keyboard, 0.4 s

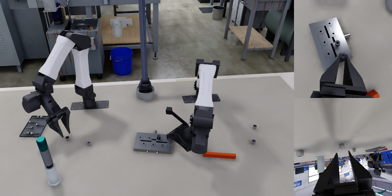R -376 812 876, 56 66 -50, 68 -2 74, 31. L 88 797 845, -48 80 37, 62 1 79, 15. Camera 847, -1 58 81, 100 1 0

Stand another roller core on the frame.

L> a1 f6 s1 x3
